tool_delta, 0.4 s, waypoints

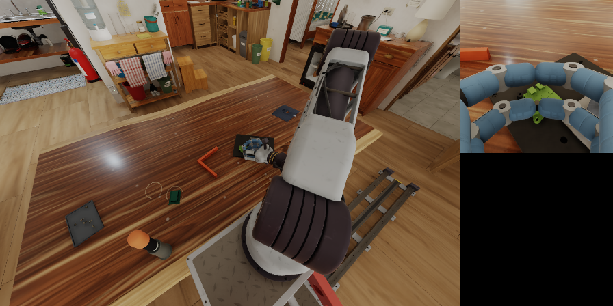R 80 572 527, -68 26 69, 71 -1 71, 0, tips 18 -7 130, 18 6 130, -18 9 131, -18 -9 131. Base. Head -34 50. Camera 1388, 0 77 64, 100 0 0

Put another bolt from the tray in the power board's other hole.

R488499502t500501500i500498499m500495498r500504498 B500500500
